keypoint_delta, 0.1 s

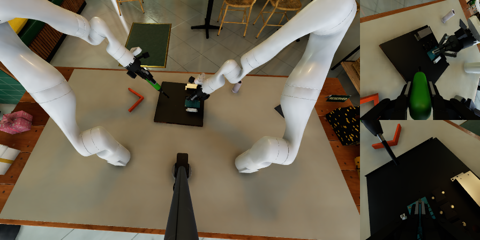R 62 738 520, -55 82 13, 52 23 82, 2. L -160 616 550, 58 81 -10, 62 -51 -59, 32. Camera 805, 0 89 45, 100 0 0

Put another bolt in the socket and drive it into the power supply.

R456511502494495506484489502 L499500500495503506508494494
